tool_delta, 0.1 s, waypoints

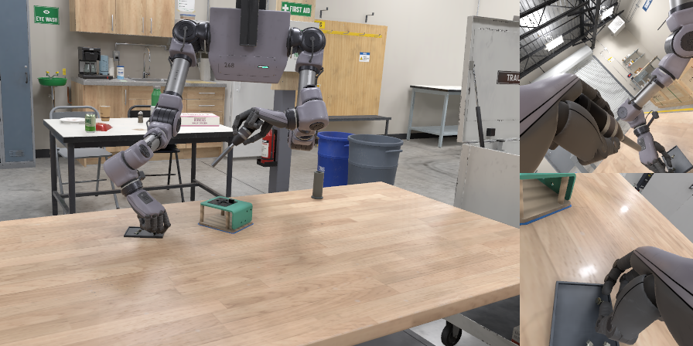R -285 550 1470, 2 100 10, 89 2 -45, 2, tips 16 35 108, 22 59 110, 5 43 74, -11 40 66, -27 38 60. L -39 250 1517, -68 72 -12, 73 68 -5, 25, tips 15 -28 124, 22 -68 125, 5 -68 125, -12 -43 56, -28 -40 51. Base. Camera 560, 1 23 97, 100 -6 0

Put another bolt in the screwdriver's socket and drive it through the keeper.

R500500508500500500501t500500500i500500500m500500500r500500500l500500500 L500500499499500500485t504470489i500516495m500513495r500501501l500501500 B500500500
